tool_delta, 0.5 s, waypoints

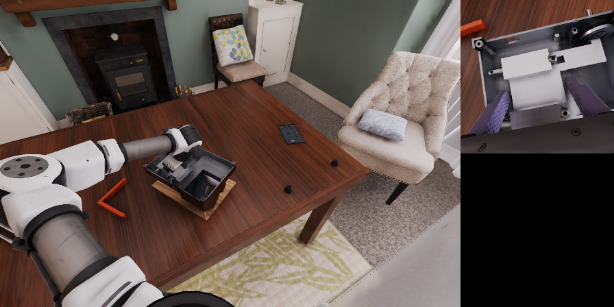R -212 607 537, -40 87 28, 54 -2 84, 84. Base. Head -28 45. Camera 718, 0 71 71, 100 0 0

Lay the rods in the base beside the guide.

R500499464 E501500
